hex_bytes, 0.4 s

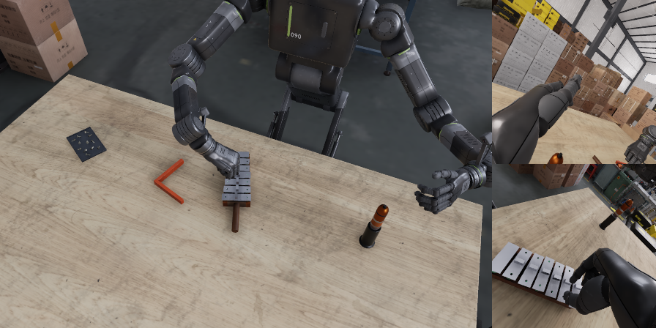R -50 974 770, -1 100 5, 98 2 -18, 6, tips 15 31 124, 15 62 126, 6 44 74, -10 40 66, -21 39 59. L 428 781 588, -96 19 22, 27 32 91, 0, tips 65 -95 80, 23 -80 105, 5 -84 111, -13 -78 105, -32 -69 91. Base. Camera 1083, 1 77 64, 100 -1 0

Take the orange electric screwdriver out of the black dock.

9704A556D7C97D0B29EFC8008008008008008008008008008008008008008008004D88748039DDA46693FFF800800800800800800800800800800800800800800800800800800
